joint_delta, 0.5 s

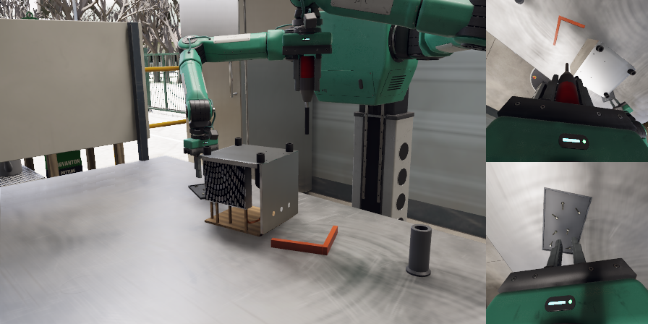R joints 89 50 -121 107 -101 60 -30, 517 -280 61, 0 -1 -100, 100 1 0, 20. L joints 93 43 -78 111 97 -102 103, 526 176 363, 0 0 -100, 55 -84 0, 34. Torso joints 674. Camera 1343 864 438, -64 -73 -24, -75 67 -3

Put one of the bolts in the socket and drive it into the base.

R480505513496489501682500 L552345464442533524399490 T496
